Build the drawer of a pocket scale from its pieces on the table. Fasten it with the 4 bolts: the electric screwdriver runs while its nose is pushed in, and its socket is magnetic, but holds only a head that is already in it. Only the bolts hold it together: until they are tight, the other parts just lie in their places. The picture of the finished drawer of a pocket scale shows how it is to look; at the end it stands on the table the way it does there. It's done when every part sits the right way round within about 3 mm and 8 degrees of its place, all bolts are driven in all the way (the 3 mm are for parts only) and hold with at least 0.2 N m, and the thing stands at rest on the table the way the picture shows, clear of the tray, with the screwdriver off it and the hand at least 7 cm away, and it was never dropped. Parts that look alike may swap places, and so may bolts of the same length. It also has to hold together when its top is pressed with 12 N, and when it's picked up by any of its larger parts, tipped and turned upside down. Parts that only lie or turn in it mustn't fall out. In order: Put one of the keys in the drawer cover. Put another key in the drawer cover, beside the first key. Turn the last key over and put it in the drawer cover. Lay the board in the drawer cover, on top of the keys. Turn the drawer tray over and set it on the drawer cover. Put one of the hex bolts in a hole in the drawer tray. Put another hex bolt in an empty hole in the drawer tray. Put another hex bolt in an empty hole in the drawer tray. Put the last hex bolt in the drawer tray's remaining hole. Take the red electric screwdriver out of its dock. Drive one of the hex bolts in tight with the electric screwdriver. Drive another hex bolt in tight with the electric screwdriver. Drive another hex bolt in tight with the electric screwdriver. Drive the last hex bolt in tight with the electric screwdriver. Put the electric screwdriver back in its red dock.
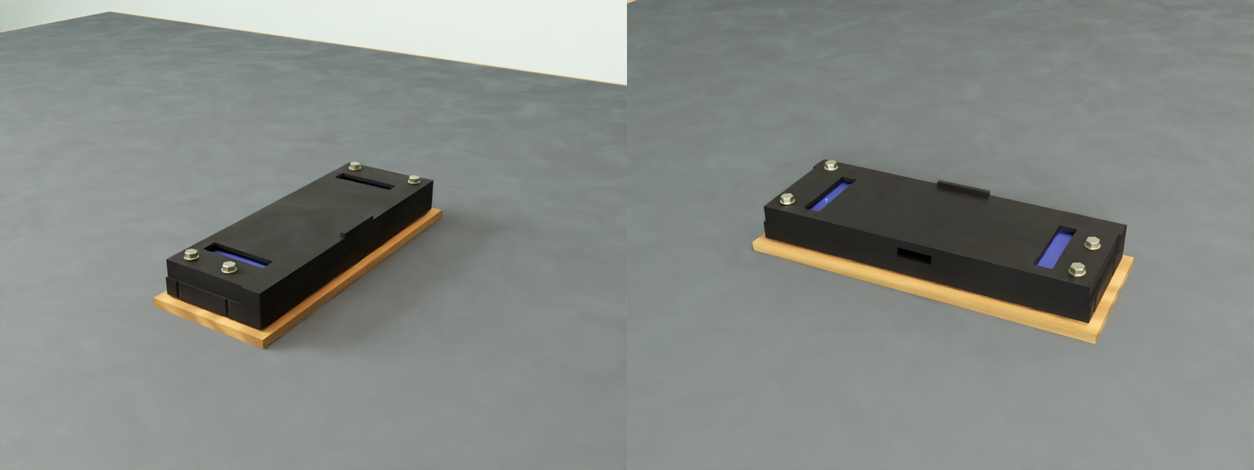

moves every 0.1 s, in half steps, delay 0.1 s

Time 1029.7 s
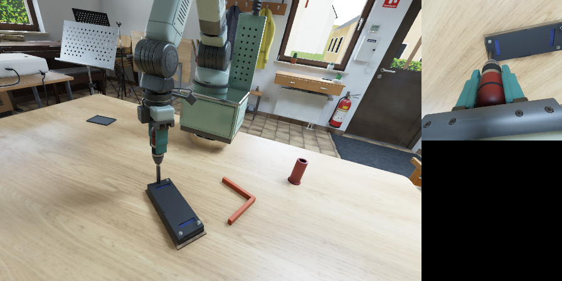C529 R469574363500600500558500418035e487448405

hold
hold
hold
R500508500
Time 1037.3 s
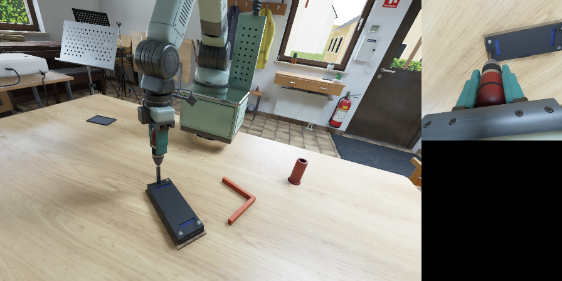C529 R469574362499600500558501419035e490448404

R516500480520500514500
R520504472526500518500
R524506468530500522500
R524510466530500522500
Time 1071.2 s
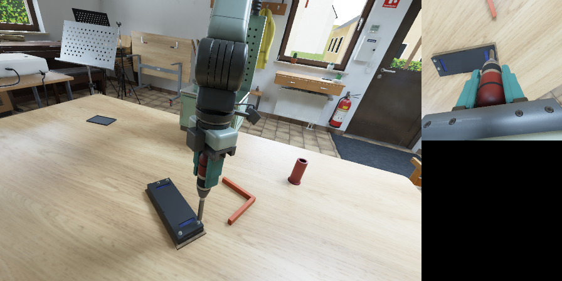C529 R502569329500600500558500419035e510458392

R498512500
R500512500
R500512500
R500510500
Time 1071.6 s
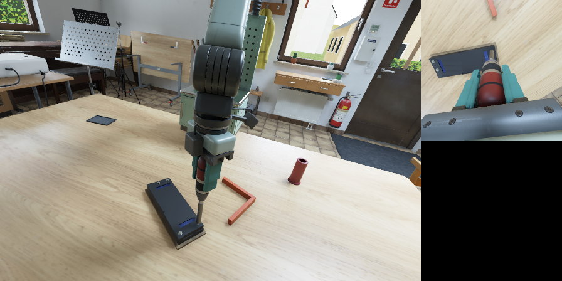C529 R502571329500600500558500419035e510460391

R500512500
hold
hold
R502508500
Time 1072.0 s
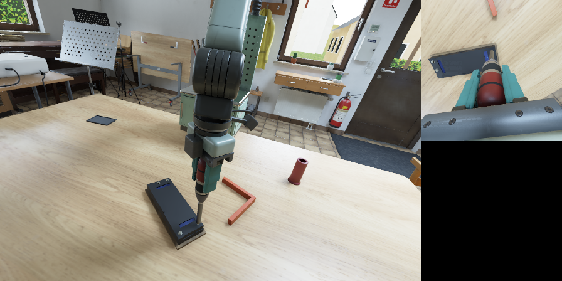C529 R502572329500600500558500419035e510460390

hold
R502506500
R500508500
hold
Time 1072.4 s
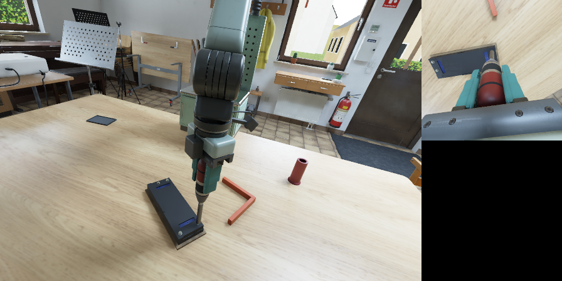C529 R502572329500600500558500419035e510461390

R502508500
hold
R502508502
hold
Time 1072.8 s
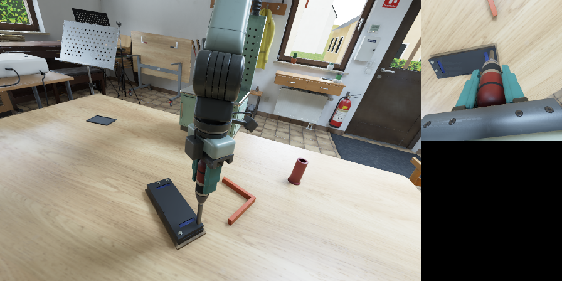C529 R502573329500600500558500419035e510461390

R500508500
hold
R502510500
hold
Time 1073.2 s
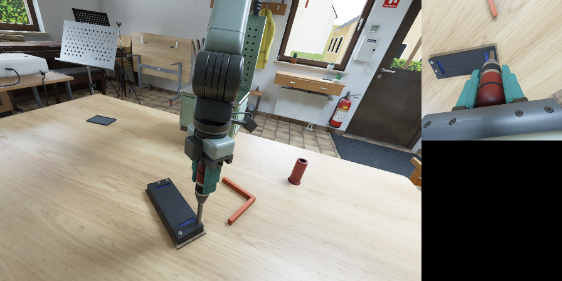C529 R502573329500600500558500419035e510461390

hold
hold
R500508500
R500510500
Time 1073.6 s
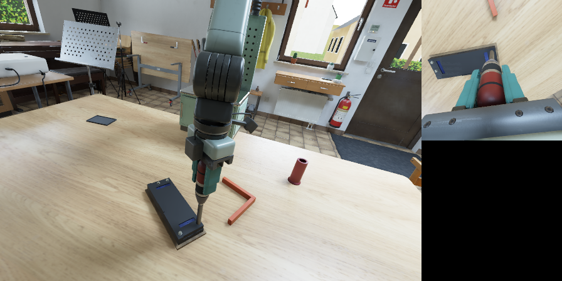C529 R502573329499600500558500419035e510461390

hold
hold
hold
hold
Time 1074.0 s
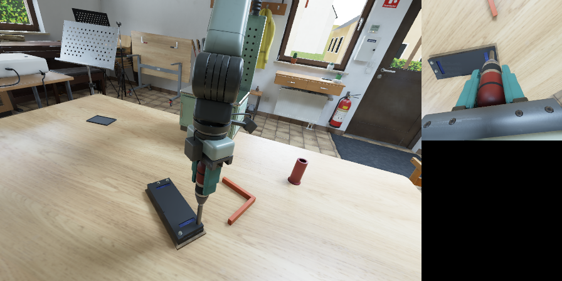C529 R502574329500600500558500419035e510461389

R502510500
hold
hold
hold
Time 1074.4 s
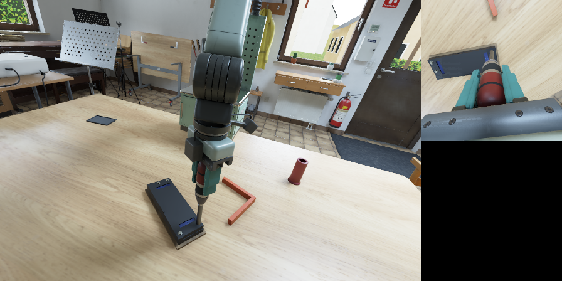C529 R502574329500600500558500419035e510461389

hold
R500510502
hold
hold
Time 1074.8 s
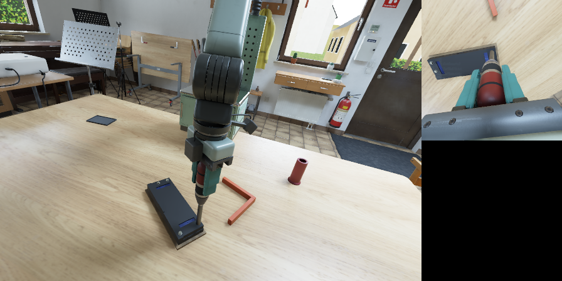C529 R502574329500600500558500419035e510461389

hold
R502510500
hold
hold
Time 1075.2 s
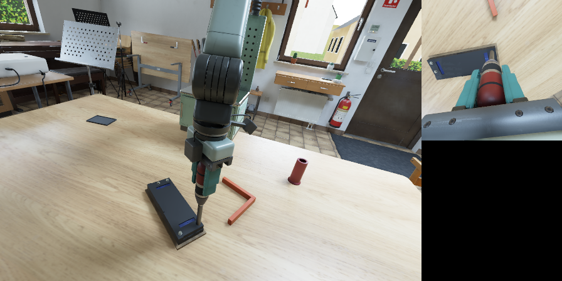C529 R502574329500600500558500419035e510461389

hold
hold
R500510500
hold
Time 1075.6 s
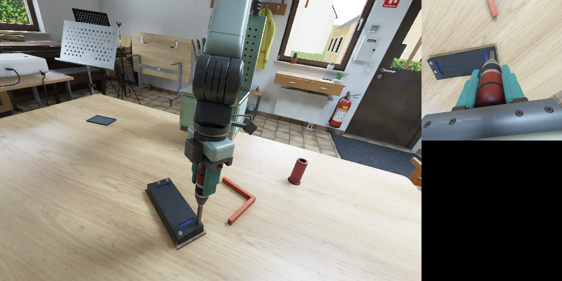C529 R502574329500600500558500419035e510461389

hold
hold
hold
R502510500
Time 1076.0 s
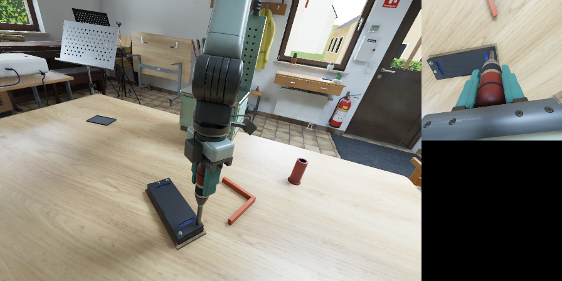C529 R502574329500600500558500419035e510462389

hold
hold
hold
hold
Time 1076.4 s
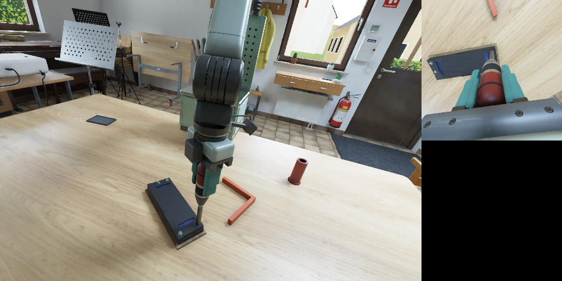C529 R502574329500600500558500419035e510462389

hold
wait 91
R500510502
hold
hold
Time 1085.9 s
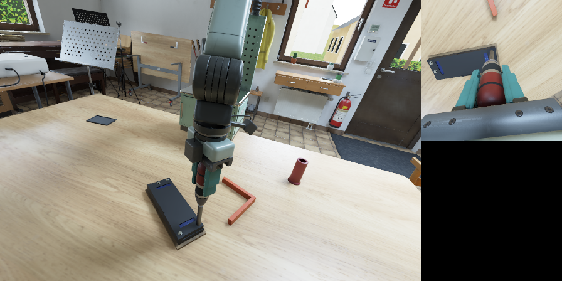C529 R502574329500600500558500419035e510462389

hold
hold
hold
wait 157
R498504504496500498500
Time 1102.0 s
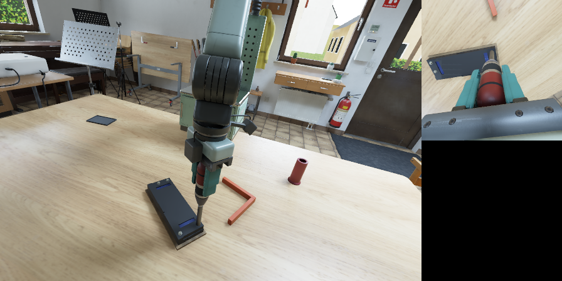C529 R502574329500600500558500419035e510461389

R496498510492500494500
R488498520484500488500
R482504530476500482500
R478508536472500478500
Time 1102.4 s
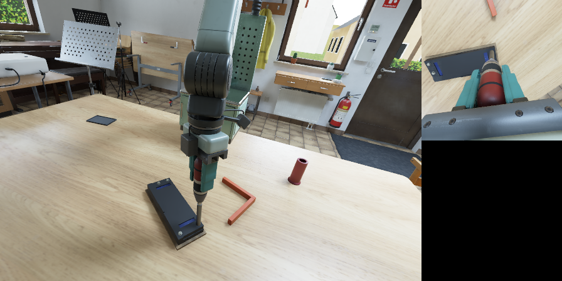C529 R500574332506599491558489419035e506458392

R478510538470500476500
R478512536472500478500
R478514532474500478500
R480514526480500482500
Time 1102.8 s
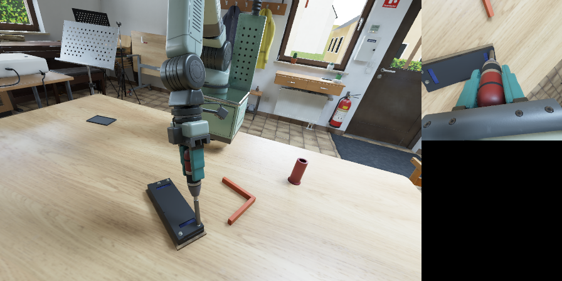C529 R495575339521593468554462425035e482453401

R484510522484500486500
R490500514
R496490506496498498500
R502478498502498502500
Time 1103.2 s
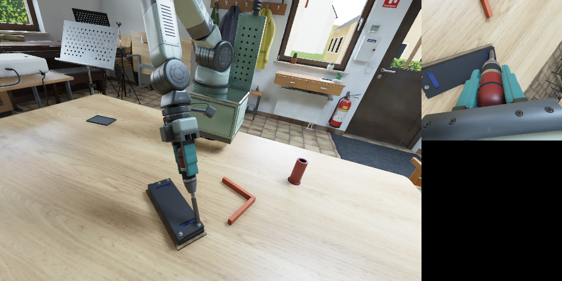C529 R493577342528587459550451429035e459458408

R506470494508500504500
R512470494508500506500
R518476502
R530474514502498504500
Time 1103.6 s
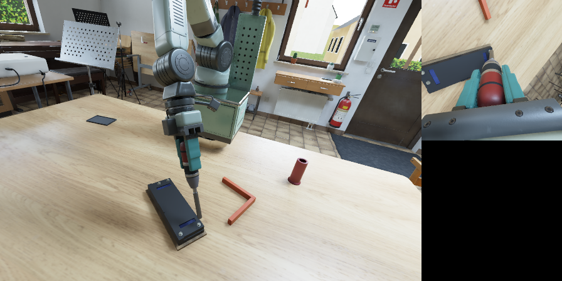C529 R494572342526589463552455428035e468453408

R546468524504496504500
R562458532506496506500
R572452536506494508500
R578452538506494508500
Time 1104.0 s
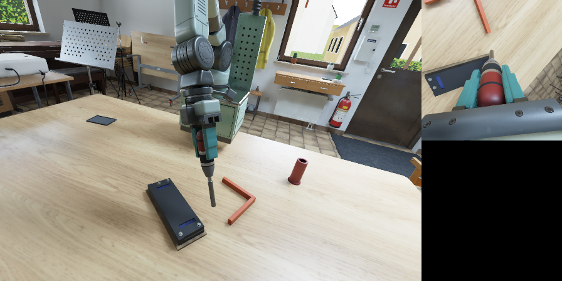C529 R505565347523591466556459428035e480445411

R578458540508494508500
R578464540508494508500
R582466540508492508500
R580470542508492508500
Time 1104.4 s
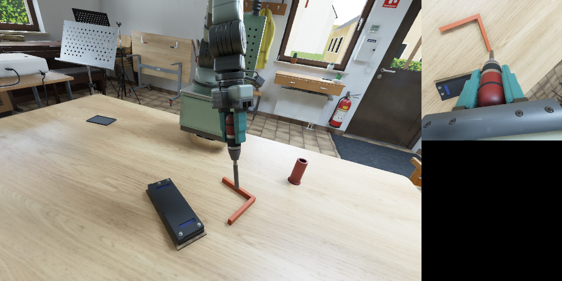C529 R521556355519594473561467428035e499437419

R576472542508494508500
R578472544508494508500
R576472540506494508500
R582474542506492508500
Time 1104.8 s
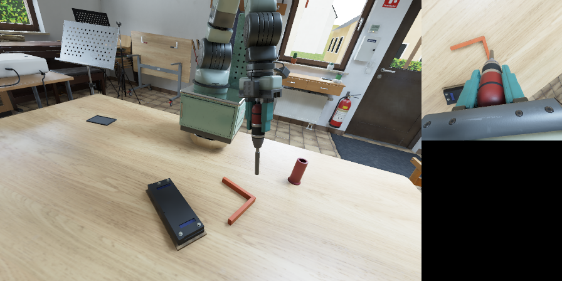C529 R537551364515597479566474430035e512434427

R584480544508492508500
R588486546510492508500
R592486543510492508500
R592490545510492508500
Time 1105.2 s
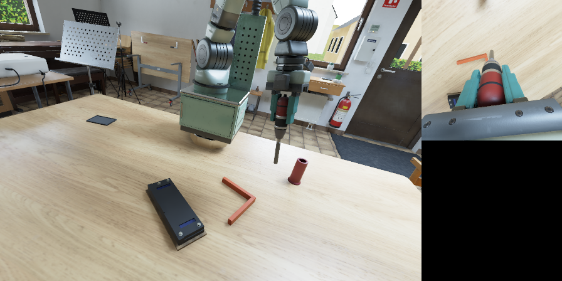C529 R555547373510598485571483432035e520433433

R594492547510492508500
R594496547510492506500
R596498547510492506500
R588504544508494506500
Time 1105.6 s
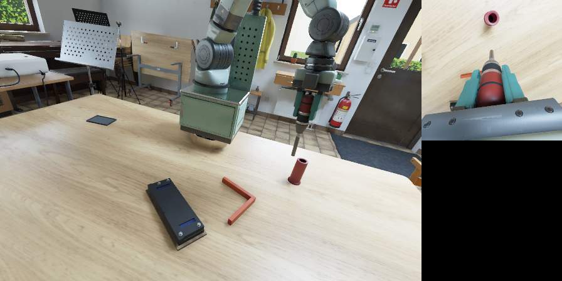C529 R575546382505600493576492435035e529435433

R584510542508494506500
R562516530506494504500
R544520522506496504500
R524522510504498502500
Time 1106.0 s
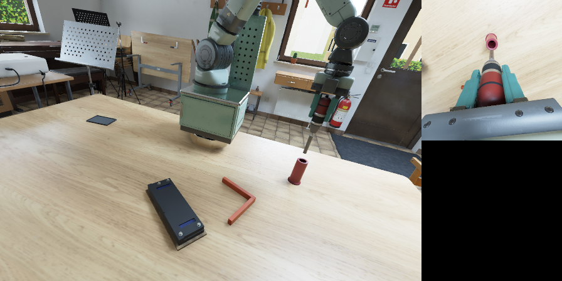C529 R590548390501600498579498439035e539439431

R510522504
R502516500
R500510500
hold
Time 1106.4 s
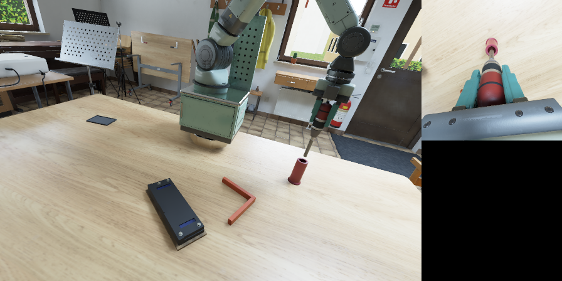C529 R592553391500600500579500439035e543442429

hold
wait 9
R500500500
hold
hold
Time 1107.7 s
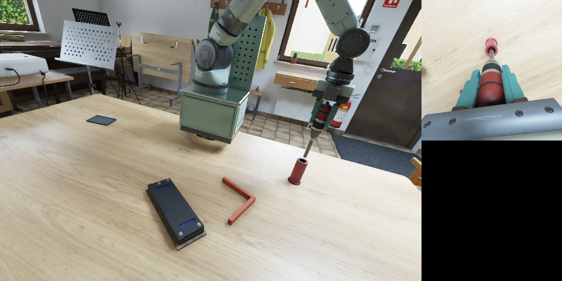C529 R592553391500600500579500439035e543442429

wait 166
R500502500
R500508498
R500526500500498502500
R500542500
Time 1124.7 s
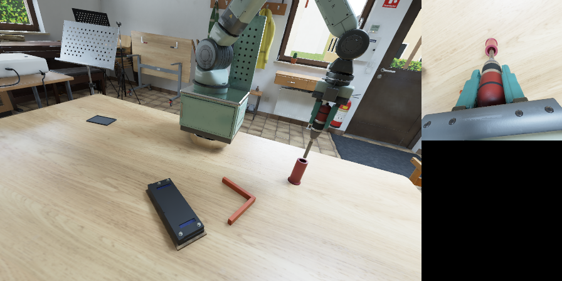C529 R592554390500600500579500439035e543442428

R500558500
R498566500
R500566500
R500560500
